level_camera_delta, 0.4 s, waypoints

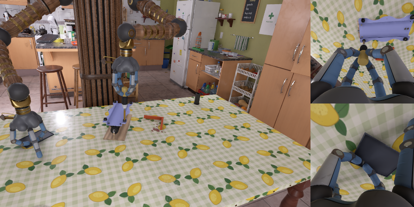R -591 631 802, 1 100 0, 73 0 69, 13, tips 0 -16 162, 144 0 159, 0 16 163, -146 0 158. L -129 361 905, -1 100 -4, -64 3 77, 24, tips 0 27 177, 22 -1 178, 0 -16 177, -20 -1 178. Base. Camera 1394, 3 42 91, 100 -6 0

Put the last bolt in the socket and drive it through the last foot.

R500501500500500500491t500504500i502500498m500496500r500500500 L499505499500500500485t497465476i463513473m500523486r537510472 B500500500
